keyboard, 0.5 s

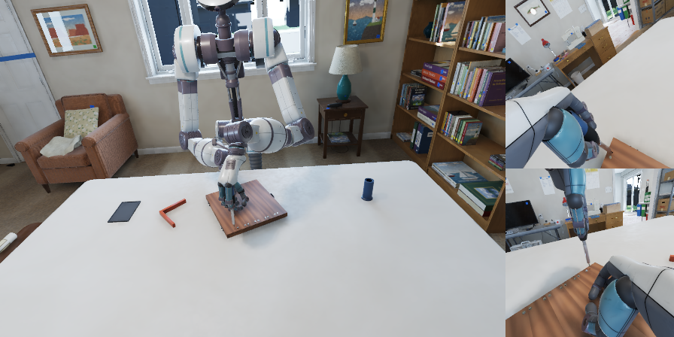R -104 732 963, 55 77 -34, -53 0 -85, 0, tips 24 43 133, 27 73 135, 9 54 93. L -134 601 844, -1 100 -1, 21 1 98, 22, tips 21 -36 153, 33 -79 154, 9 -78 154. Base. Camera 760, -4 49 87, 100 9 0

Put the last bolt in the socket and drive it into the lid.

L> f11 s3 x15
